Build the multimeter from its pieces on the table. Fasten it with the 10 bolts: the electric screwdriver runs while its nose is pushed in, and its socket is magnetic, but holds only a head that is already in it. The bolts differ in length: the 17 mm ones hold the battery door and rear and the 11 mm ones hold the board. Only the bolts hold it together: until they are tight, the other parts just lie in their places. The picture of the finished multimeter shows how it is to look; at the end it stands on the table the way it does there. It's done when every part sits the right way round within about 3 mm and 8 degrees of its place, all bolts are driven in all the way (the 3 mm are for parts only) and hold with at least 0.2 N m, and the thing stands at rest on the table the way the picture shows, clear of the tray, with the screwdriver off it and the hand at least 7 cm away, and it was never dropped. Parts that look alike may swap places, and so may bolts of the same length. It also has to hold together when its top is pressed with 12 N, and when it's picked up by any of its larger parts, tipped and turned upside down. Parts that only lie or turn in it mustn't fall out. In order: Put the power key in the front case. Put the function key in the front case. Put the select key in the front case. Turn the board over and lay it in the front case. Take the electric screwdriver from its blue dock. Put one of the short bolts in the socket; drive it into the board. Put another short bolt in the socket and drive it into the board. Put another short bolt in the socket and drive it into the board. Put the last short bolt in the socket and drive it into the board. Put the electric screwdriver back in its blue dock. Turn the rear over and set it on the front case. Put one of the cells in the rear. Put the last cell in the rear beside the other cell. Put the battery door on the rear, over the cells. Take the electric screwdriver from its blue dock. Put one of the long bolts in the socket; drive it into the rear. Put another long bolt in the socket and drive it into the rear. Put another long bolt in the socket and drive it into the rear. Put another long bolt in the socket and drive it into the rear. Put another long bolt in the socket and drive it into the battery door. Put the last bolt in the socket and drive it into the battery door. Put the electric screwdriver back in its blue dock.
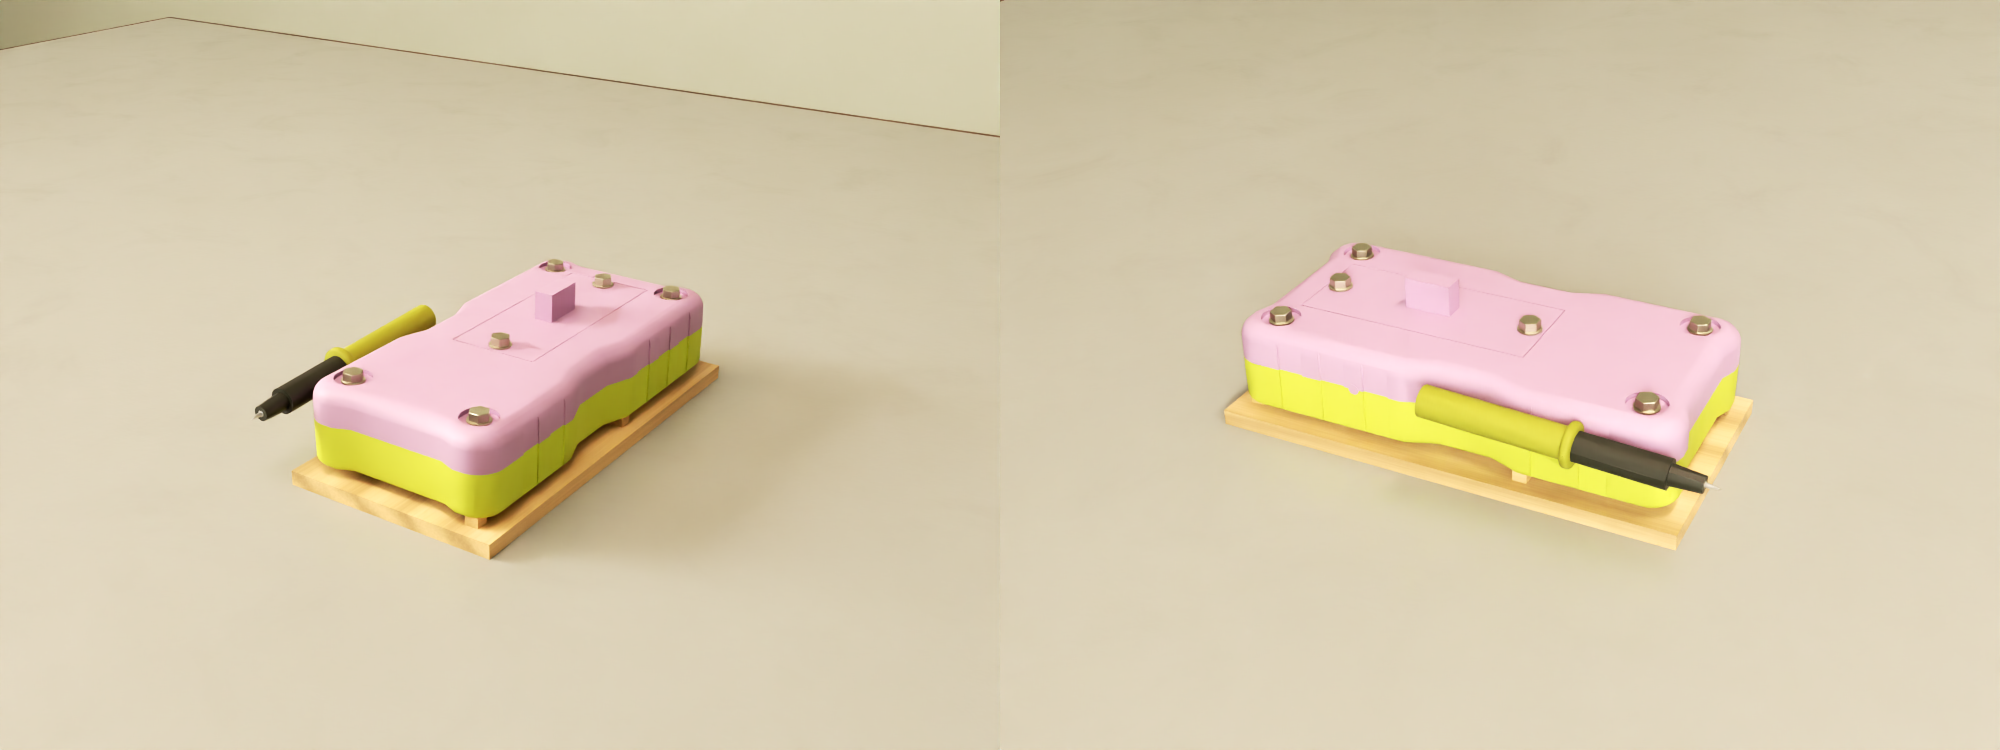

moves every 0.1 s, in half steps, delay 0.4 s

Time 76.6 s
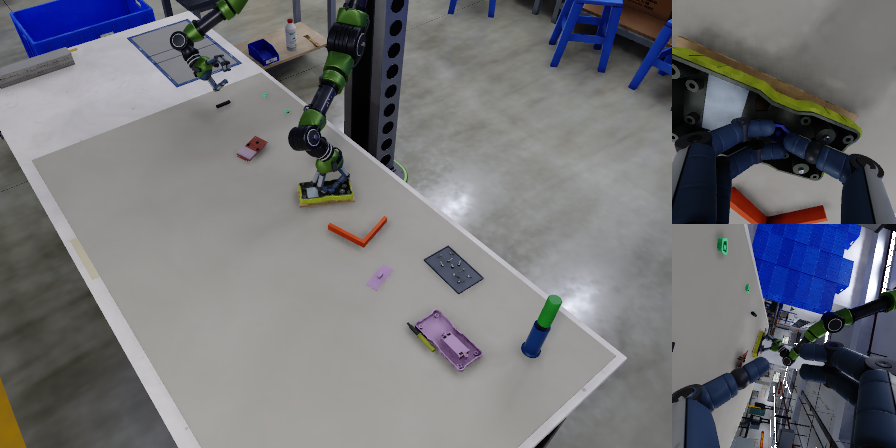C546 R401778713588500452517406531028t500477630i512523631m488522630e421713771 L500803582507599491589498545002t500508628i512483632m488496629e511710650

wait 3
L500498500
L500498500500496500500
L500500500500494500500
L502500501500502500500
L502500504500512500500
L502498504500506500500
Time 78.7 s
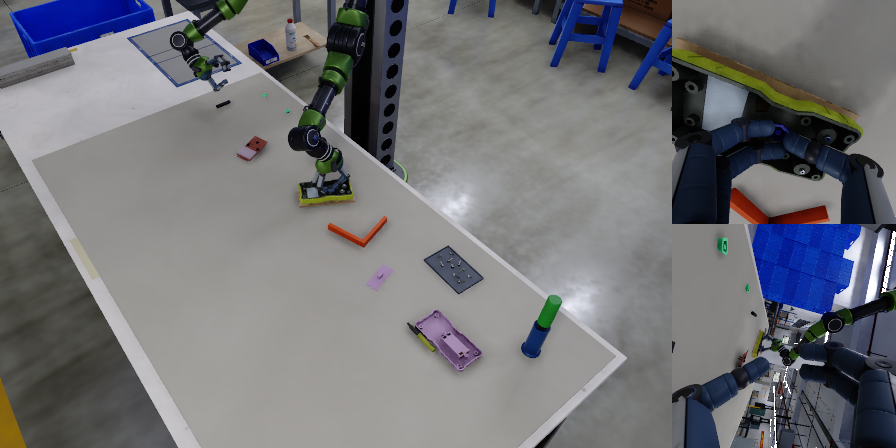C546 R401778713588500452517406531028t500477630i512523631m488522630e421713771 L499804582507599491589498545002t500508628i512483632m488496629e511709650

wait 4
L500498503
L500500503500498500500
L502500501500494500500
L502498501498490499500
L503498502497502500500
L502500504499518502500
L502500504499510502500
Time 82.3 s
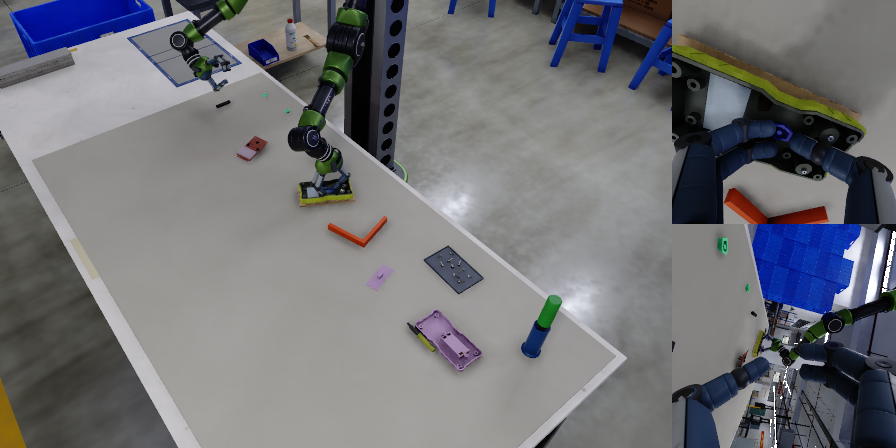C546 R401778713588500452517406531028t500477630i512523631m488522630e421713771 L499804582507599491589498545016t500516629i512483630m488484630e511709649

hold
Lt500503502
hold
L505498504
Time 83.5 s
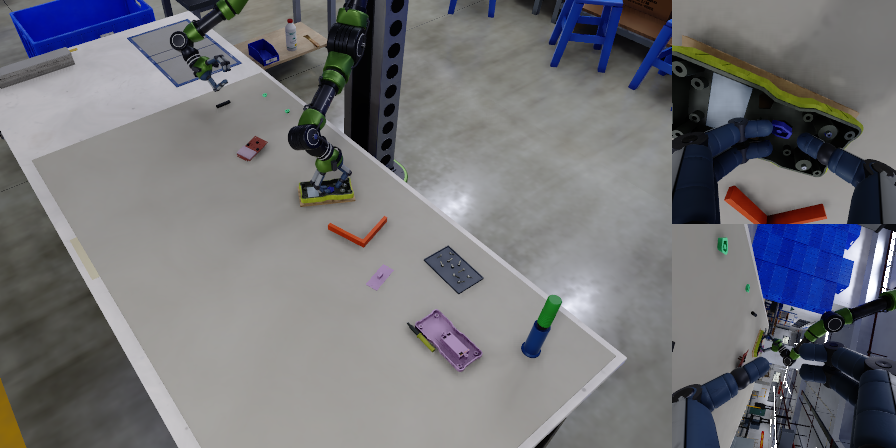C546 R401778713588500452517406531028t500477630i512523631m488522630e421713771 L499801582507599491589498545024t500522631i512480631m488482631e512711652

hold
hold
L500498503
hold
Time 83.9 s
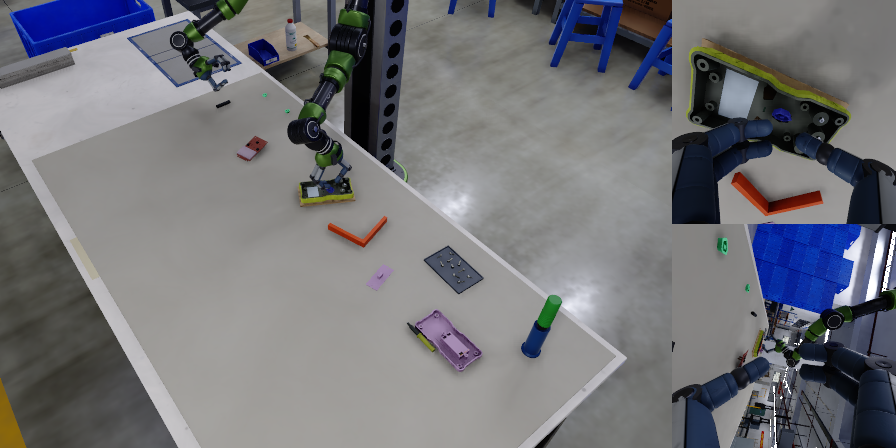C546 R401778713588500452517406531028t500477630i512523631m488522630e421713771 L499796582507599491589498545021t500520630i512481631m488482631e513713654

hold
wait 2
L502498501
hold
hold
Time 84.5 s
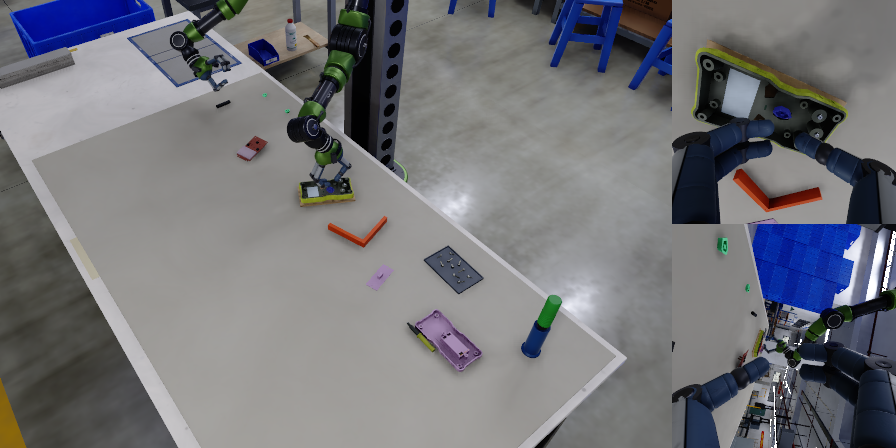C546 R401778713588500452517406531028t500477630i512523631m488522630e421713771 L499795582507599491589498545021t500519630i512482631m488482631e513713654

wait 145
L500492503500502500500
L499486504500504500500t500502500i500497500m500498500
L492478507502516501500t500511500i500489500m500489500
L483476512503532502500t500519507i500481507m500481507
L472480519505550504500t500521515i500477515m500477516
L466490524506562505500t500523513i500475513m500475514
L463494524508570503500t500525508i500478507m500478507
L459494524509574505500t500528502i500476502m500476502
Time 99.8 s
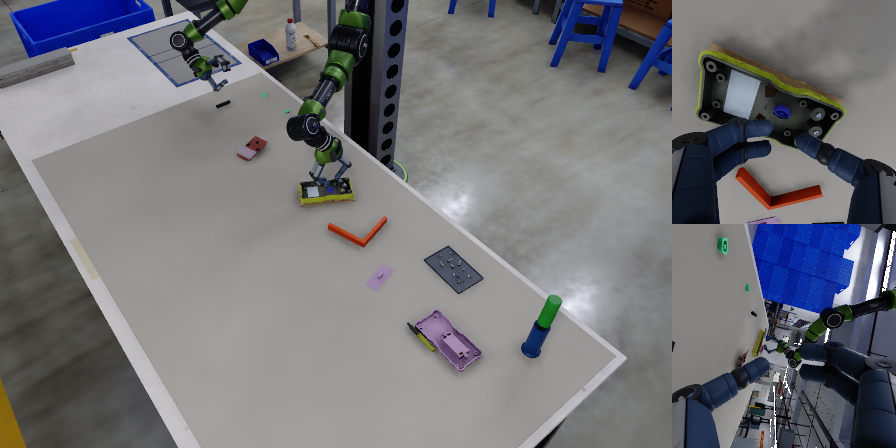C546 R401778713588500452517406531028t500477630i512523631m488522630e421713771 L498793583506599491591498541033t500526630i512476631m488476631e513714657

L459494524509574505500t500523501i500482502m500482502
L457496522508572506500t500514500i500489501m500488501
L461504520506566505500i500492500m500492500
L467512520506556505500i500495499
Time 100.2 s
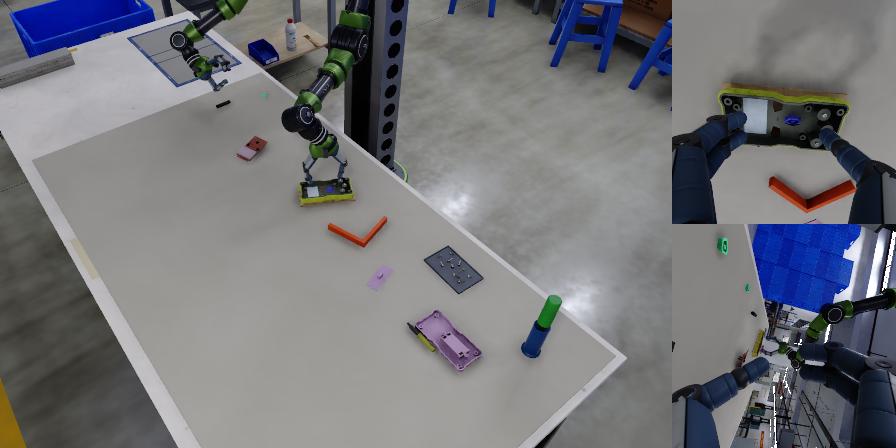C546 R401778713588500452517406531028t500477630i512523631m488522630e421713771 L492791586501600494600499505094t500556645i512446646m488446646e514718664

L478516516505538504500
L487518510502520504500
L495514506
L500506503499502502500
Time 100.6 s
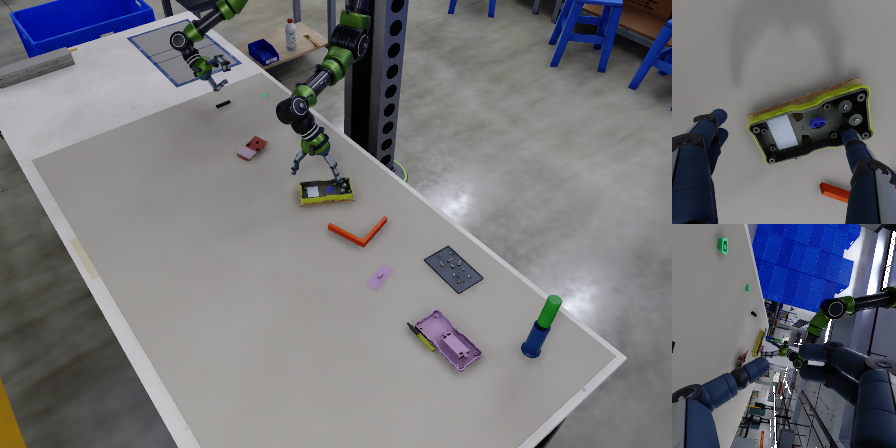C546 R401778713588500452517406531028t500477630i512523631m488522630e421713771 L485791590497600500593503463126t500575646i512428647m488427647e514720670

hold
L502498501
hold
hold
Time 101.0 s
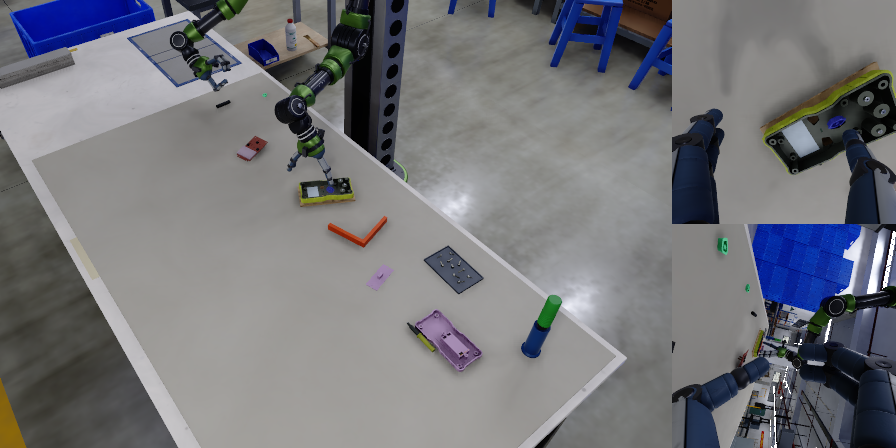C546 R401778713588500452517406531028t500477630i512523631m488522630e421713771 L482794592496600502587505451126t500575646i512426646m488426647e515720671

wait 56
L500502503
L498506503
L496508505
L496510505
L498512509
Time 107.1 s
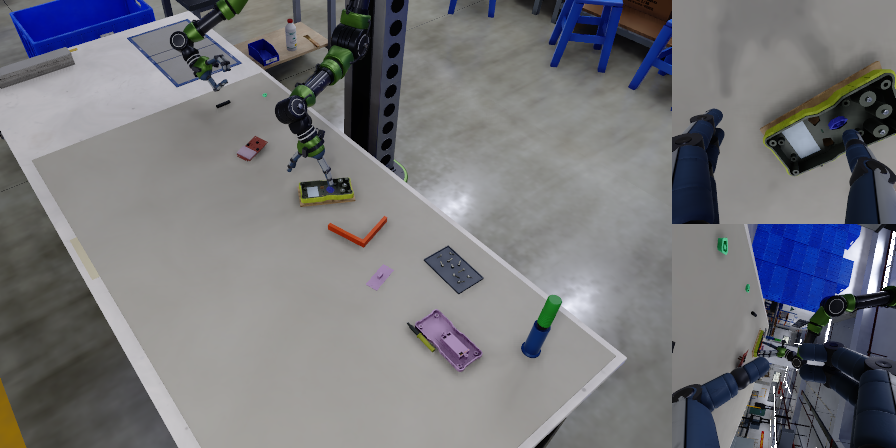C546 R401778713588500452517406531028t500477630i512523631m488522630e421713771 L482794592496600502587505451126t500575646i512426646m488426647e515720671

L498512509
L498508509
L498504506
L498502506
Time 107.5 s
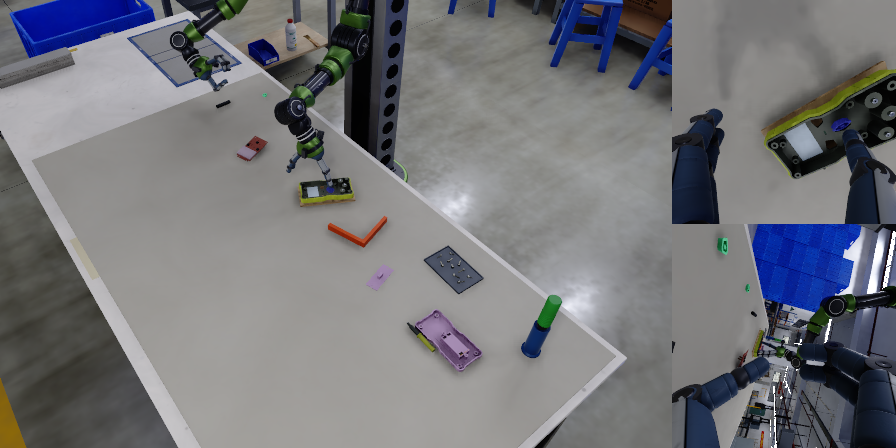C546 R401778713588500452517406531028t500477630i512523631m488522630e421713771 L481796592496600502587505451126t500575646i512426646m488426647e514720671

L498502506
hold
L499502504
L499502504
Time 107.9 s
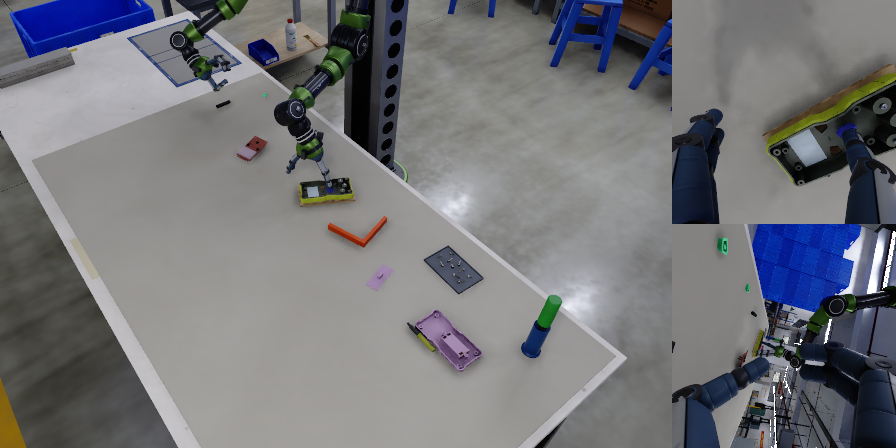C546 R401778713588500452517406531028t500477630i512523631m488522630e421713771 L481797593496600502587505451126t500575646i512426646m488426647e514720671

L501504506
hold
L502498501t500497501
L502496501
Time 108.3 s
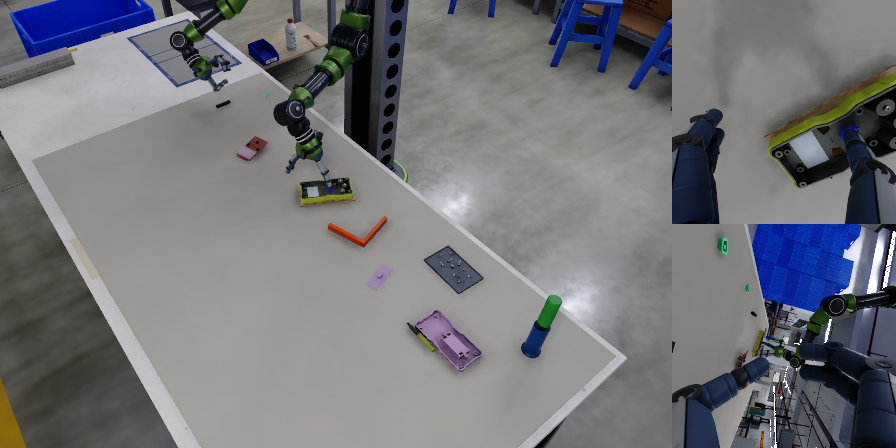C546 R401778713588500452517406531028t500477630i512523631m488522630e421713771 L481798594496600502587505451126t500576645i512426646m488426647e514721671

hold
Lt500497501
hold
hold
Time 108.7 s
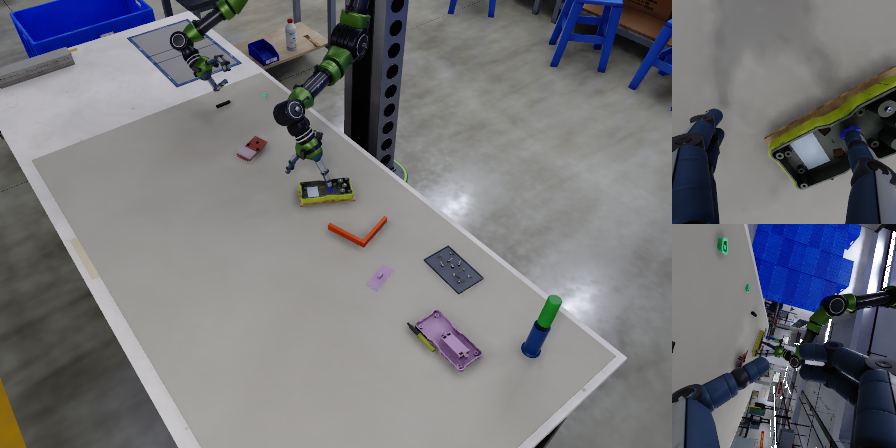C546 R401778713588500452517406531028t500477630i512523631m488522630e421713771 L481798594496600502587504451126t500577645i512426646m488426647e514721671

Lt500497501
hold
hold
Lt500497502
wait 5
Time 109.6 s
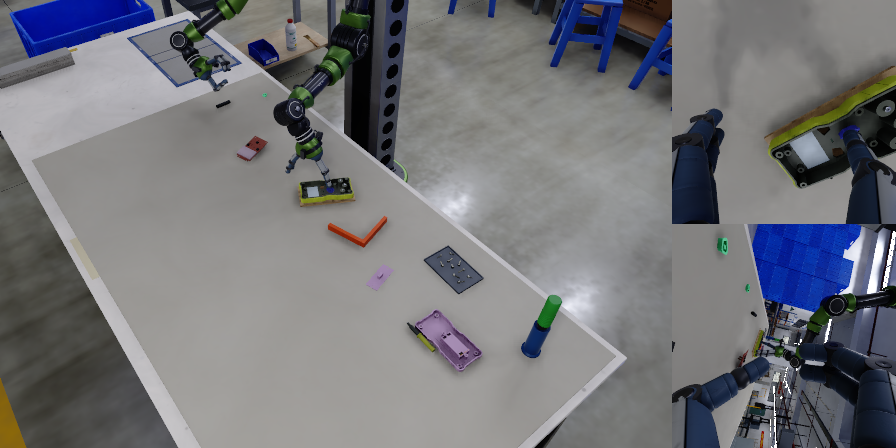C546 R401778713588500452517406531028t500477630i512523631m488522630e421713771 L481797594496600502587504451126t500575646i512426646m488426647e514721672

hold
hold
hold
hold
hold
hold
hold
hold
Lt500496501
hold
hold
Lt500497501
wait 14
Lt500498501
hold
hold
Lt500497502
hold
hold
hold
hold
hold
Lt500497501
hold
L503498502
hold
L505498497
L506498489t500498500
L506500489
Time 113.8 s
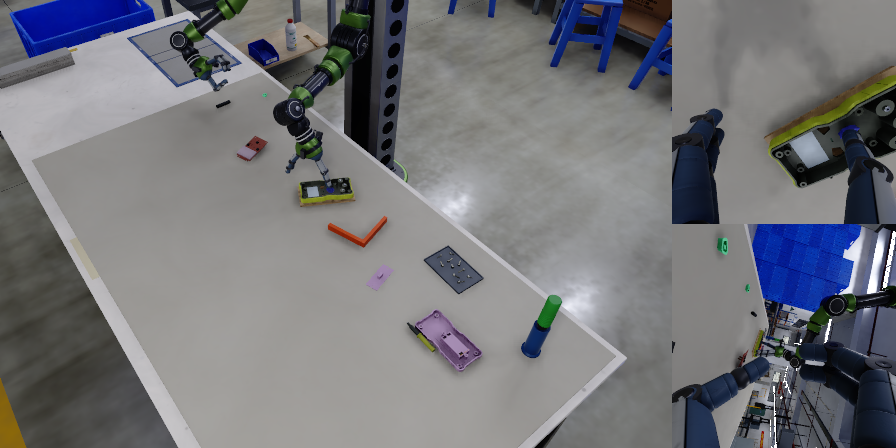C546 R401778713588500452517406531028t500477630i512523631m488522630e421713771 L481797594496600502587504451126t500575646i512426646m488426647e514721672

L503502492
Lt500502499
hold
hold
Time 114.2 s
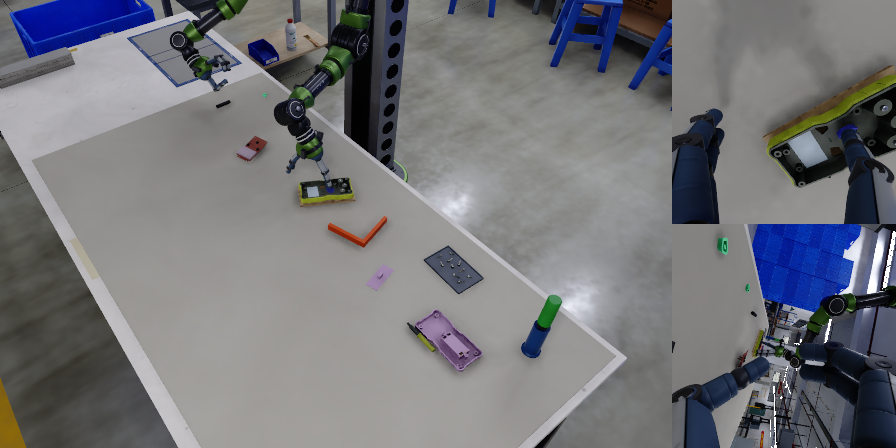C546 R401778713588500452517406531028t500477630i512523631m488522630e421713771 L481797593496600502587505451126t500573646i512426646m488426647e514720671

Lt500501500
hold
hold
hold
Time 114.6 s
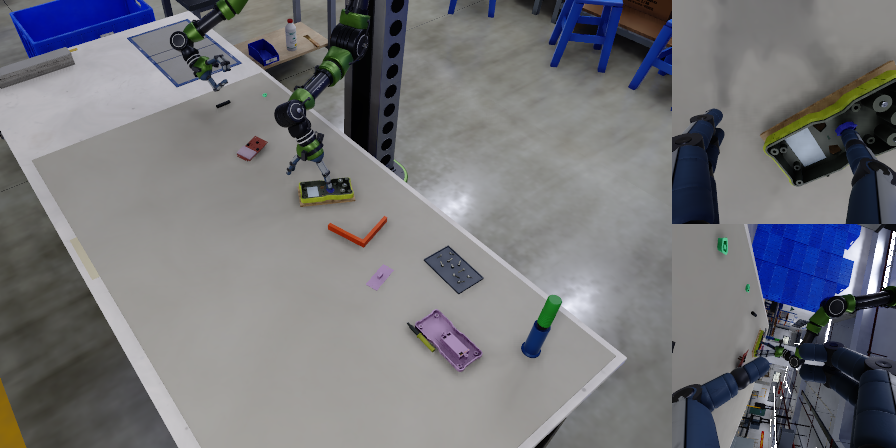C546 R401778713588500452517406531028t500477630i512523631m488522630e421713771 L481798592496600502587505451126t500575645i512426646m488426647e514720670

hold
L500500503
hold
L502502504
L502502504
hold
L499502504
hold
L501502506
L502498501
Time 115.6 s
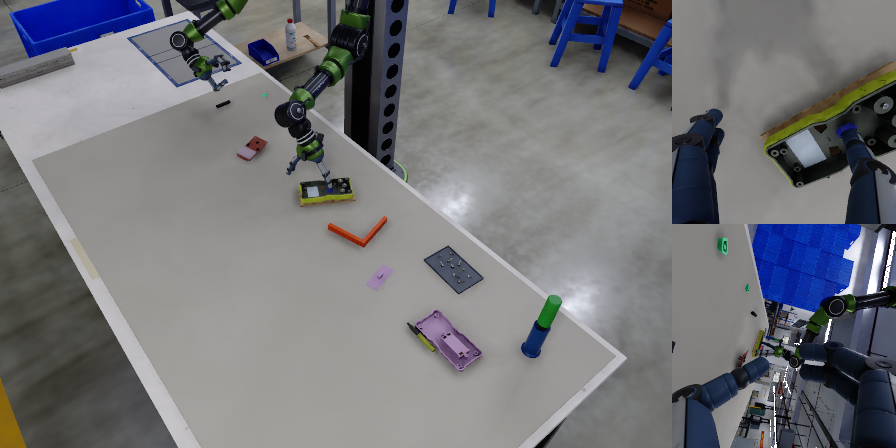C546 R401778713588500452517406531028t500477630i512523631m488522630e421713771 L481798593496600502587505451126t500575645i512426646m488426647e514720671

hold
hold
hold
hold
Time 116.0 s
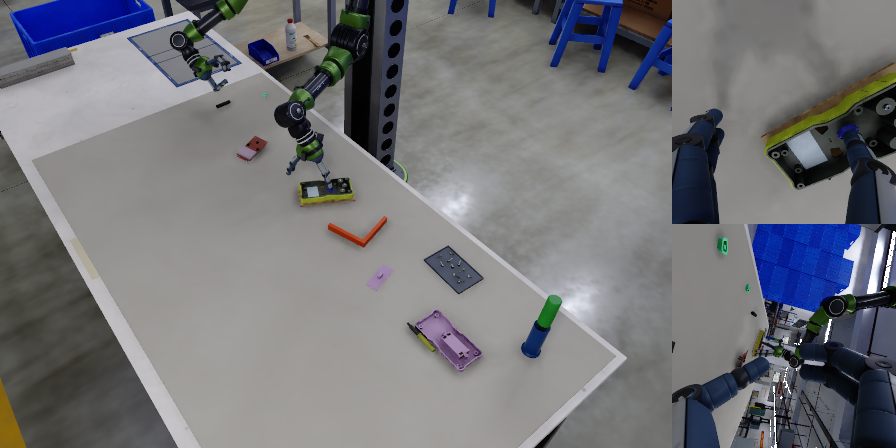C546 R401778713588500452517406531028t500477630i512523631m488522630e421713771 L481798593496600502587504451126t500576645i512426646m488426647e514720671

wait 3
Lt500498501
L502498504
hold
L501496506
hold
hold
L499498504
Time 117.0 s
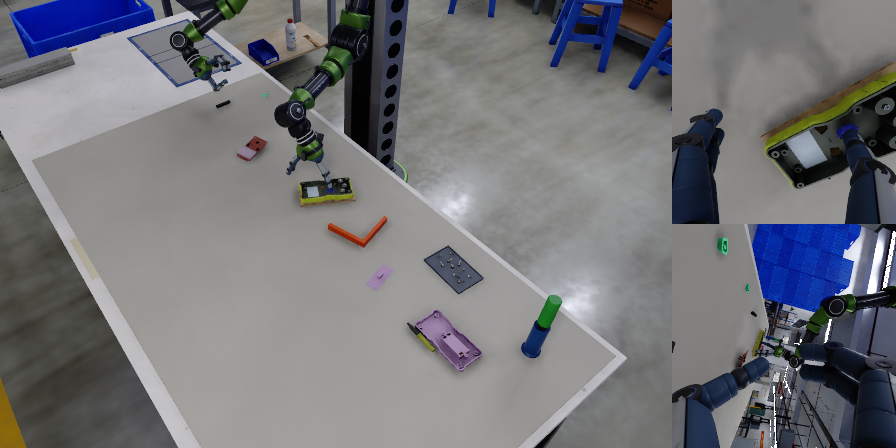C546 R401778713588500452517406531028t500477630i512523631m488522630e421713771 L481798593496600502587505451126t500575646i512426646m488426647e514720671

hold
L499496504
hold
hold
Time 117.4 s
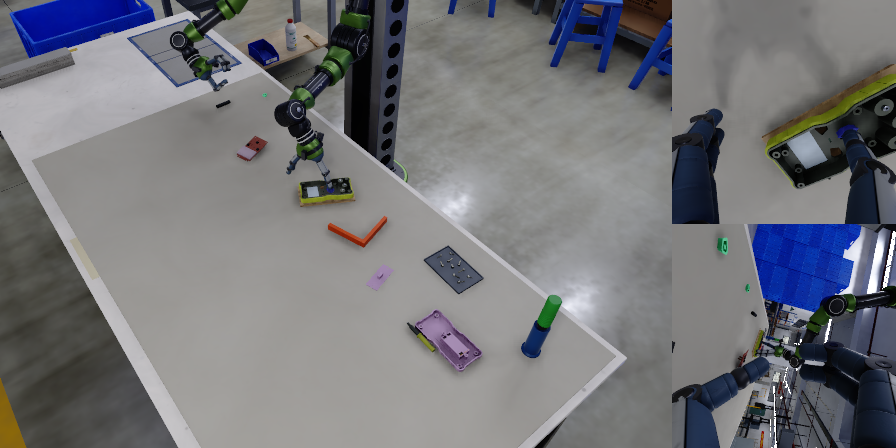C546 R401778713588500452517406531028t500477630i512523631m488522630e421713771 L481798593496600502587505451126t500575645i512426646m488426647e514720671

L502498504
hold
hold
hold
hold
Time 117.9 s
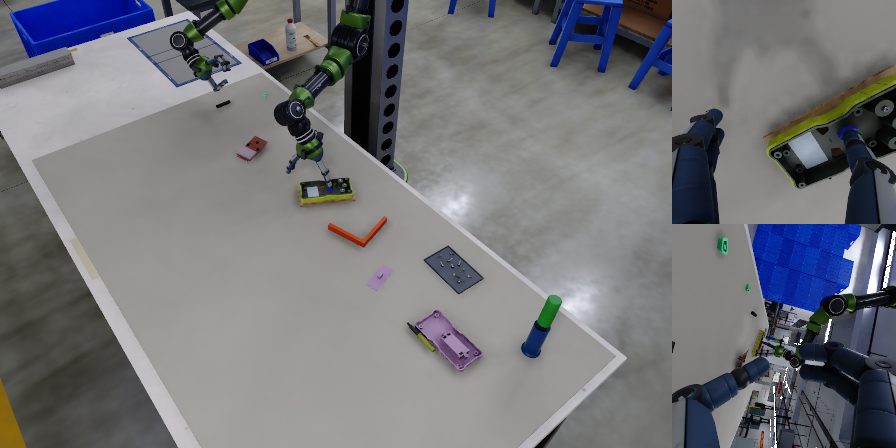C546 R401778713588500452517406531028t500477630i512523631m488522630e421713771 L481798594496600502587505451126t500575645i512426646m488426647e514721672

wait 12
Lt500498500
hold
hold
Lt500498501
hold
hold
hold
Lt500499501
hold
hold
hold
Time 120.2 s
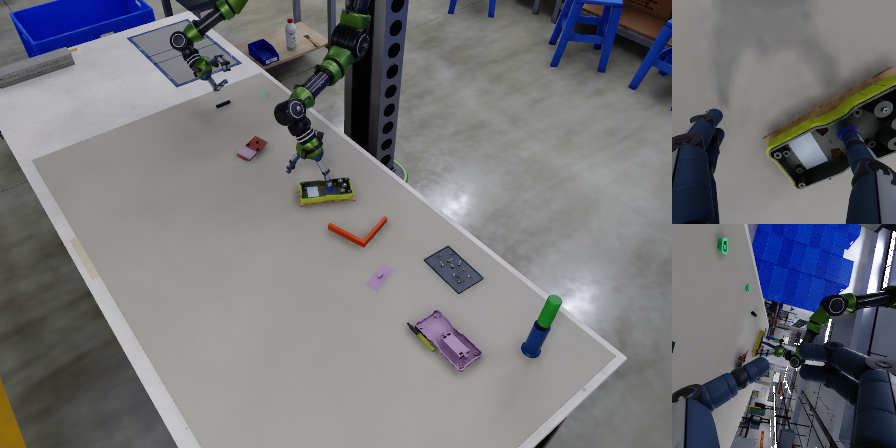C546 R401778713588500452517406531028t500477630i512523631m488522630e421713771 L481797594496600502587505451126t500575646i512426646m488426647e515721672

hold
hold
hold
hold
hold
hold
hold
hold
hold
Lt500499500
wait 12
Lt500499501
hold
hold
hold
L501494498
L501488496
L502482491t500499500
L502480491
Lt500501499
L503492500501500498500
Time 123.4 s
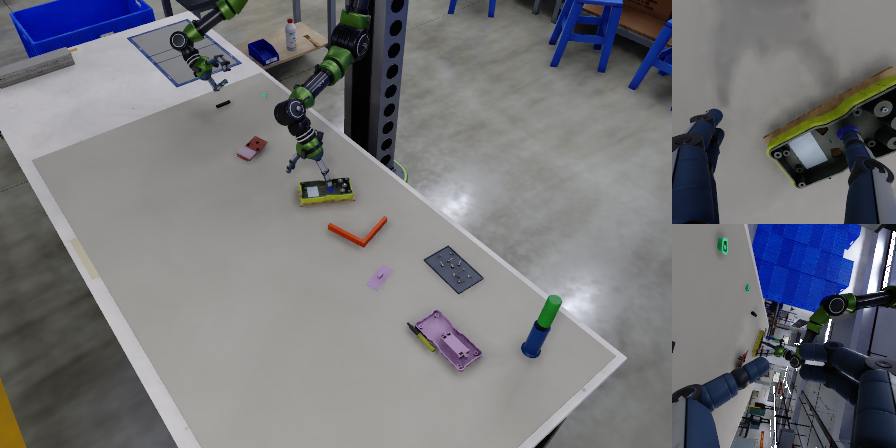C546 R401778713588500452517406531028t500477630i512523631m488522630e421713771 L481797594496600502587505451126t500575646i512426646m488426647e515721672

hold
hold
hold
hold
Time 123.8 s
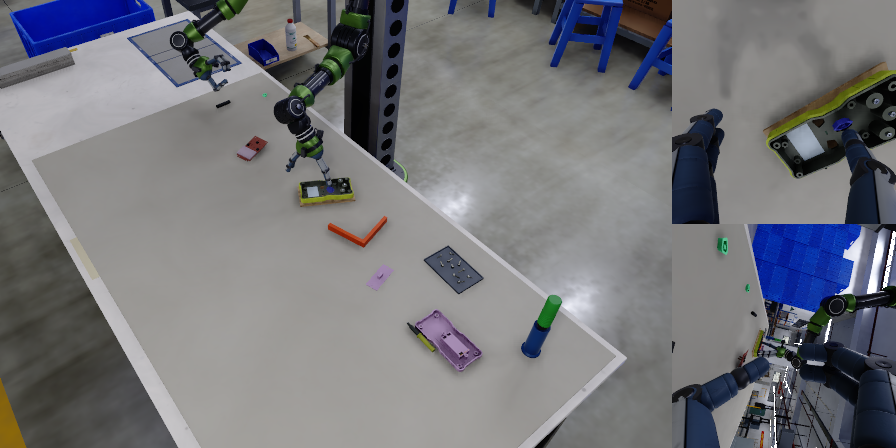C546 R401778713588500452517406531028t500477630i512523631m488522630e421713771 L481794593496600502587505451126t500575645i512426646m488426647e514720671

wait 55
L502502497
L507512491
L510520485
L509522489
L505516494
L500510500
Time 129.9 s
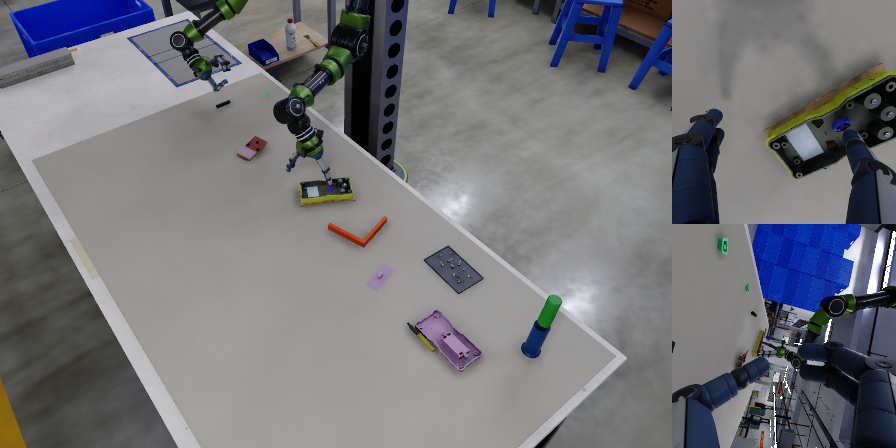C546 R401778713588500452517406531028t500477630i512523631m488522630e421713771 L481795592496600503587504451126t500575645i512426646m488426647e514720670

hold
hold
hold
hold
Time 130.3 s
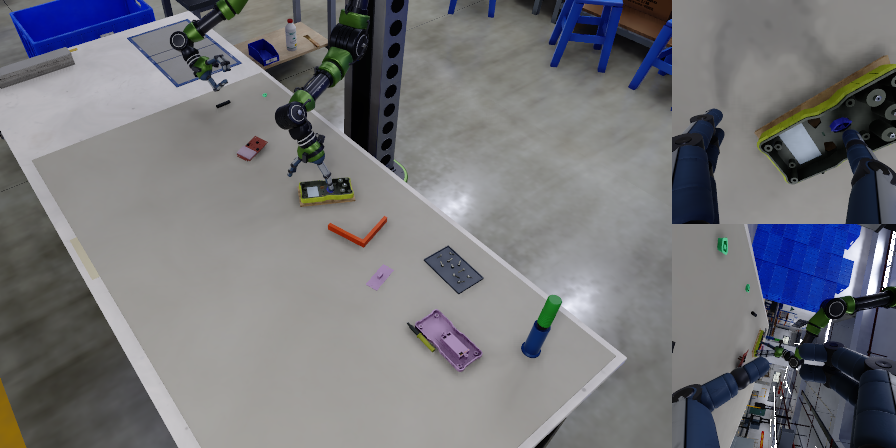C546 R401778713588500452517406531028t500477630i512523631m488522630e421713771 L483798590496600503587505451126t500575645i512426646m488426647e513719668

hold
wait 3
L502500504
L503502505
L503504505
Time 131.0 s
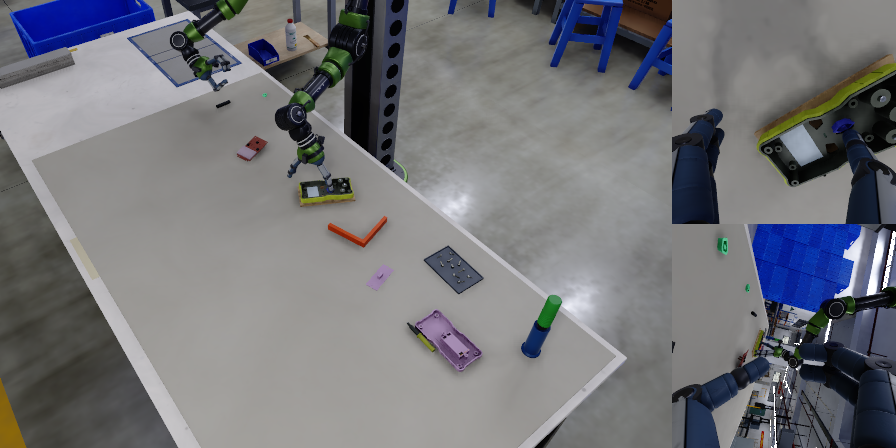C546 R401778713588500452517406531028t500477630i512523631m488522630e421713771 L482799590496600503587504451126t500575645i512426646m488426647e513719668

hold
L503502502
L503502505
hold
L502502504
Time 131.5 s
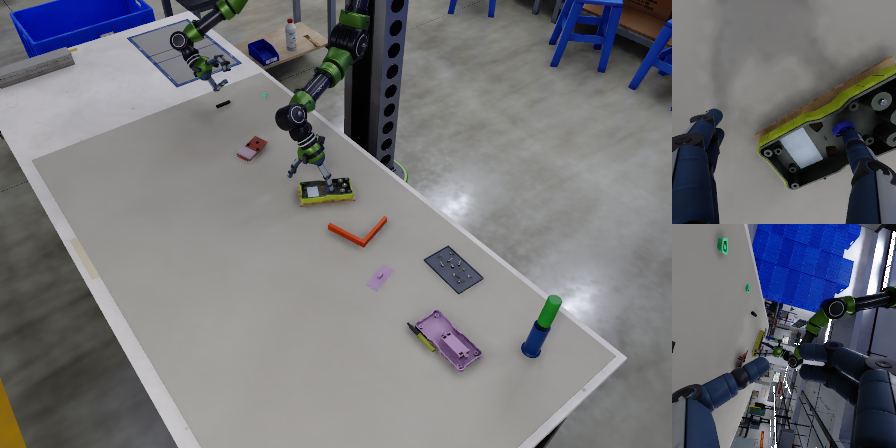C546 R401778713588500452517406531028t500477630i512523631m488522630e421713771 L482800591496600503587504451126t500575645i512426646m488426647e514719669

hold
L500502503
L500502503t500499501
L499504504
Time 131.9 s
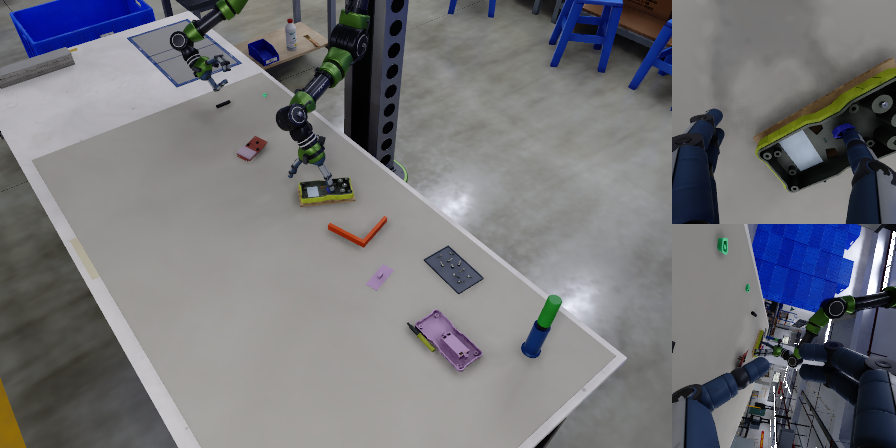C546 R401778713588500452517406531028t500477630i512523631m488522630e421713771 L483800591496600502587504451126t500576645i512426646m488426647e514720669

L502498501500500500500
Lt500497501
hold
Lt500497501
hold
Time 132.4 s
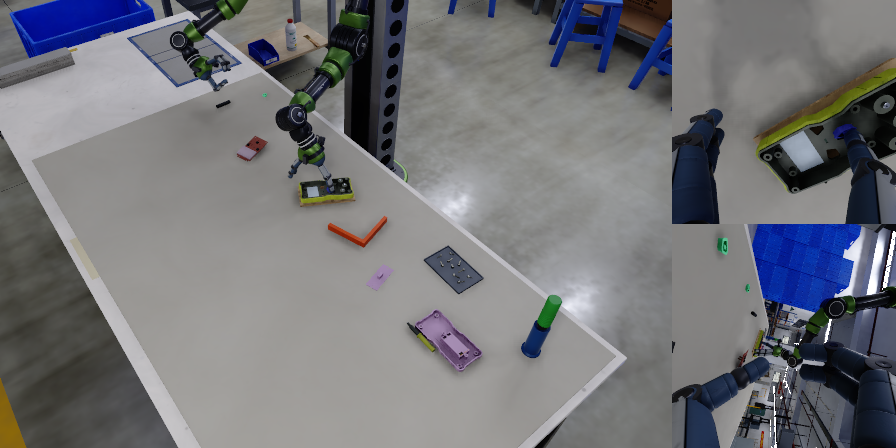C546 R401778713588500452517406531028t500477630i512523631m488522630e421713771 L483800591497600502587504451126t500577645i512426646m488426647e513719669

hold
hold
hold
L500500503500498503500
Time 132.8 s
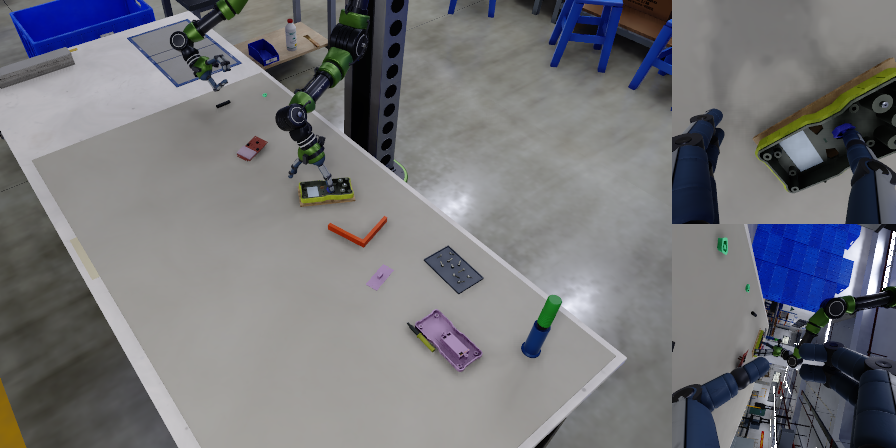C546 R401778713588500452517406531028t500477630i512523631m488522630e421713771 L483800591497600502587504451126t500575645i512426646m488426647e514720669

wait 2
L499498504
Lt500497502
L499498504
L499498504t500496502
hold
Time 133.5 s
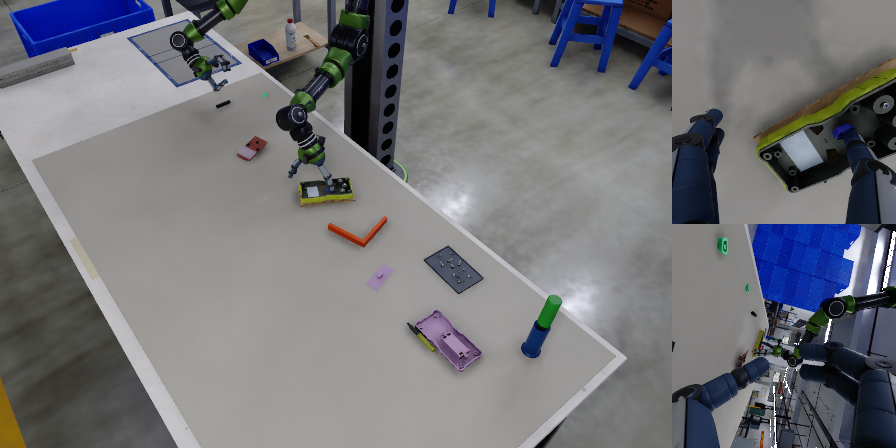C546 R401778713588500452517406531028t500477630i512523631m488522630e421713771 L483800591496600502587504451126t500576645i512426646m488426647e514720669

L499498504
L499498504
L499496504t500495501
hold
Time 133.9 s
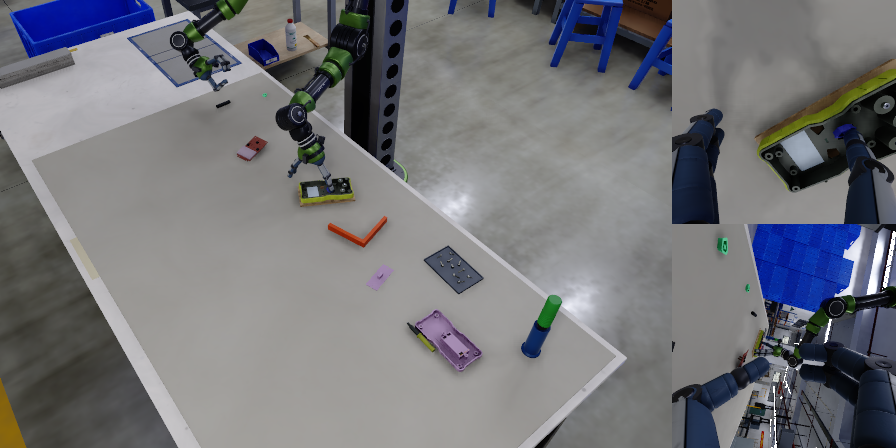C546 R401778713588500452517406531028t500477630i512523631m488522630e421713771 L482800592496600502587504451126t500576645i512426646m488426647e514720669

L499498504
L499498504
Lt500497502
hold
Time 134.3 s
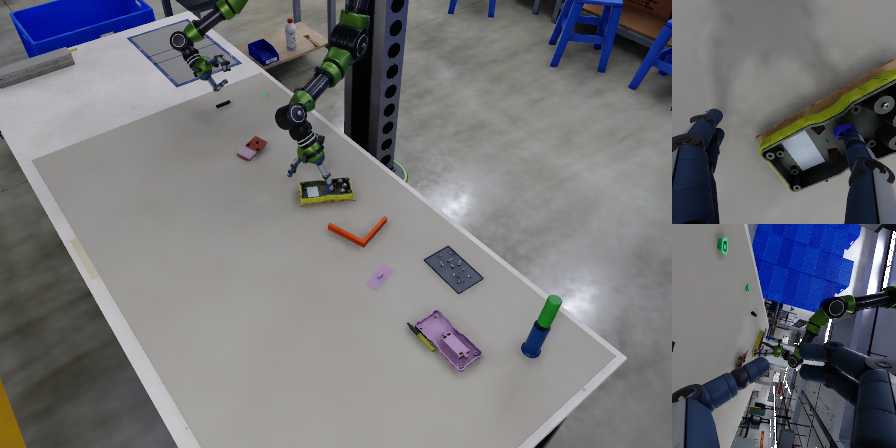C546 R401778713588500452517406531028t500477630i512523631m488522630e421713771 L482799592496600502587504451126t500575645i512426646m488426647e514720670

hold
hold
hold
hold
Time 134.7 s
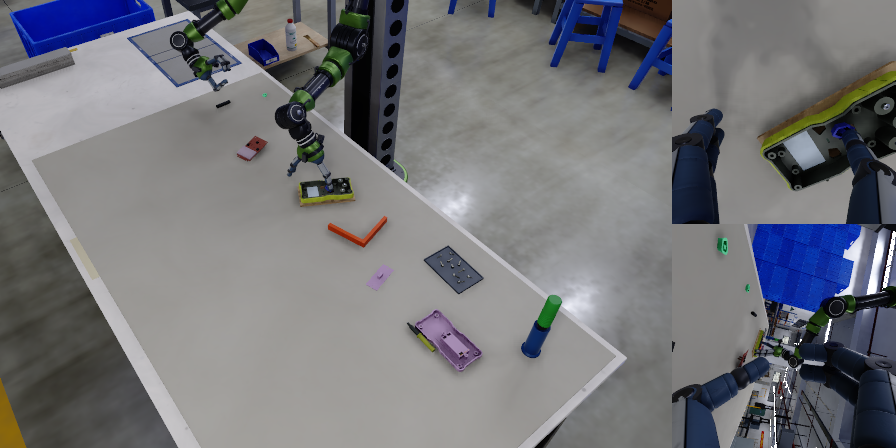C546 R401778713588500452517406531028t500477630i512523631m488522630e421713771 L482799592496600502587504451126t500575646i512426646m488426647e514720670

Lt500497501
hold
hold
hold
Lt500498501
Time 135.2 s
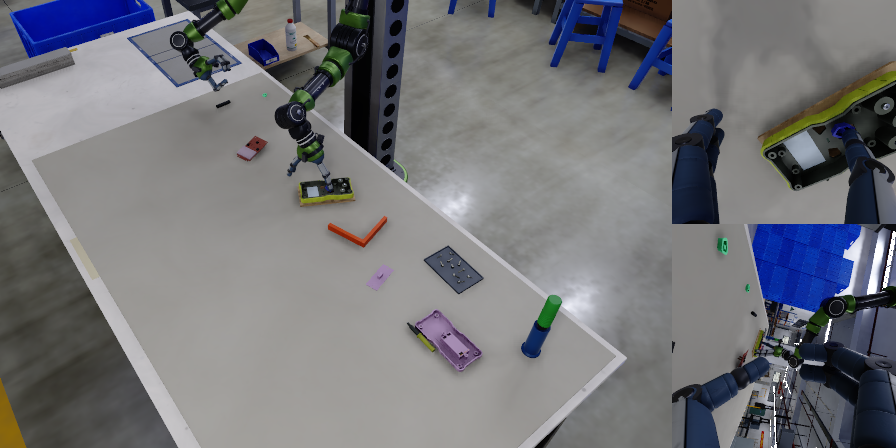C546 R401778713588500452517406531028t500477630i512523631m488522630e421713771 L482799592496600502587504451126t500575646i512426646m488426647e514720670

hold
hold
hold
hold
hold
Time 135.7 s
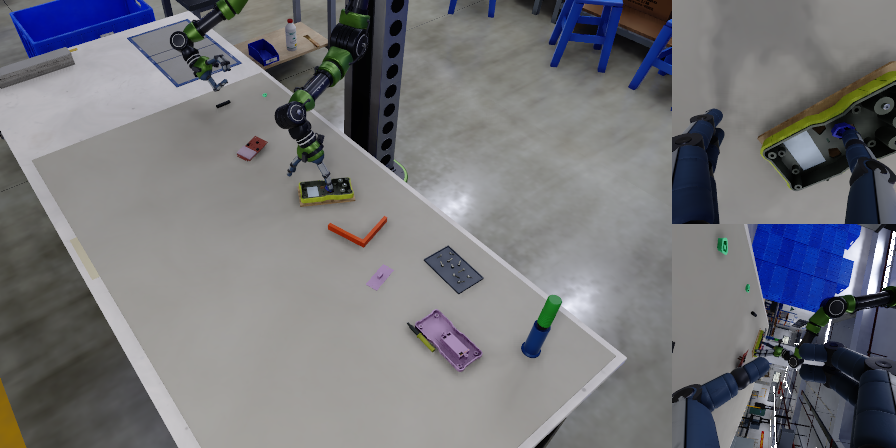C546 R401778713588500452517406531028t500477630i512523631m488522630e421713771 L482799592496600502587504451126t500575646i512426646m488426647e514720670

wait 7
Lt500498500
hold
hold
Lt500498501
hold
L500498503
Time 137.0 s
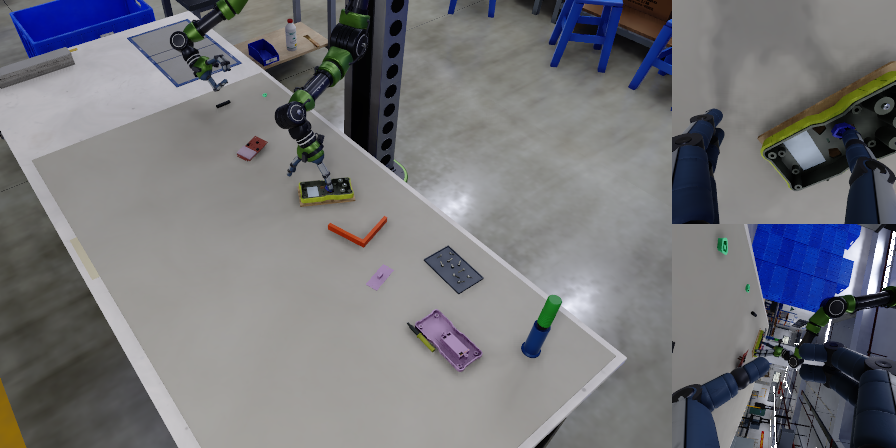C546 R401778713588500452517406531028t500477630i512523631m488522630e421713771 L482799592496600502587504451126t500575645i512426646m488426647e514720670

hold
hold
hold
hold
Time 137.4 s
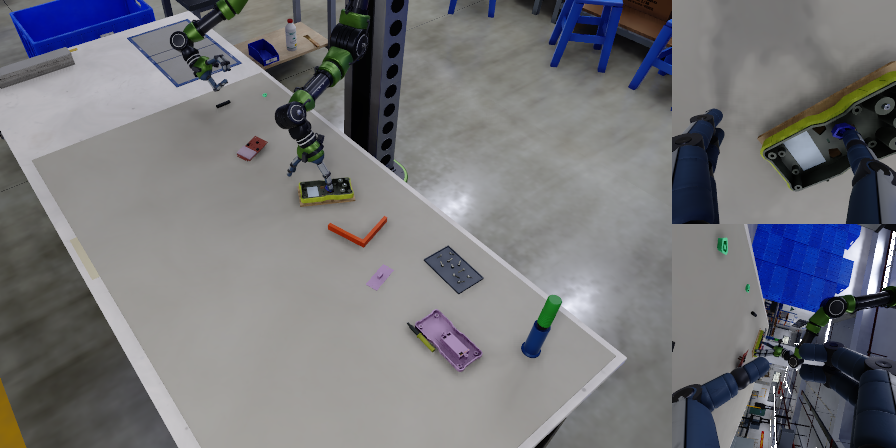C546 R401778713588500452517406531028t500477630i512523631m488522630e421713771 L482799592496600502587504451126t500575645i512426646m488426647e514720670

hold
hold
hold
hold
